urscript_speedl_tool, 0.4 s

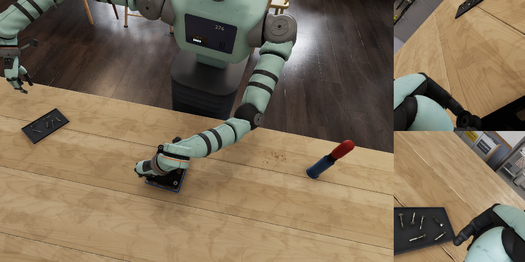R -592 672 603, 12 99 -2, -7 -1 -100, 16, tips 13 19 105, 13 59 105, 5 36 62. L -112 731 289, 0 100 1, 100 0 1, 6, tips 13 -25 104, 13 -49 105, 6 -38 53. Base. Camera 1554, 6 84 54, 100 -7 0

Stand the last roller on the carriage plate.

speedl(in_tool([-0.072, -0.024, -0.012, 0.00, 0.02, -0.01]), a=5) # right
rq_move(204) # right
set_thumb([0.000, 0.000, 0.000]) # right
set_index([0.000, 0.000, 0.000]) # right
set_middle([0.000, 0.000, 0.000]) # right
speedl(in_tool([0.001, -0.001, 0.005, 0.00, 0.00, 0.00]), a=5) # left
rq_move(255) # left
set_thumb([0.000, 0.000, 0.000]) # left
set_index([0.000, 0.000, 0.000]) # left
set_middle([0.000, 0.000, 0.000]) # left
set_base([0.000, 0.000, 0.000])
